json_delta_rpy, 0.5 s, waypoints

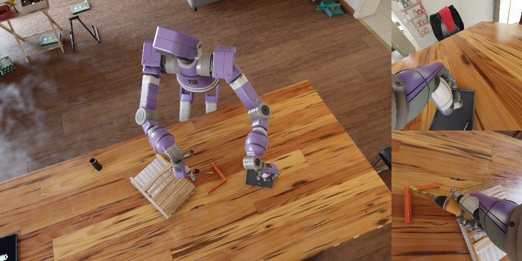R 537 37 869, -56 7 -83, 83 8 -55, 0, tips 66 96 78, 21 32 75, 5 28 62, -11 27 53. L 502 494 780, 18 10 -98, 50 -87 0, 1, tips 17 -35 106, 18 -59 108, 7 -43 74, -10 -40 66. Base. Camera 1228 309 2397, -52 -14 -84, -16 98 -7

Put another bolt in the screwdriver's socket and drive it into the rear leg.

{"right": {"position": {"x": 0.7, "y": -0.5, "z": 0.5}, "rotation": {"roll": 0.1, "pitch": -0.1, "yaw": 0.0}, "thumb": {"thumb_x": -1.6, "thumb_y": -0.2, "thumb_z": 1.6}, "index": {"index_x": -0.5, "index_y": -0.1, "index_z": -5.5}, "middle": {"middle_x": 0.5, "middle_y": 1.9, "middle_z": -2.8}, "ring": {"ring_x": -0.2, "ring_y": 2.4, "ring_z": -2.6}}, "left": {"position": {"x": 0.2, "y": -0.2, "z": -0.1}, "thumb": {"thumb_x": 0.1, "thumb_y": 0.1, "thumb_z": 0.0}, "index": {"index_x": 0.0, "index_y": 0.2, "index_z": -0.1}, "middle": {"middle_x": -0.2, "middle_y": -0.1, "middle_z": -0.4}, "ring": {"ring_x": 0.0, "ring_y": 0.0, "ring_z": 0.1}}, "base": {"forward": 27.5, "left": -59.8, "turn_left": 3.8}}
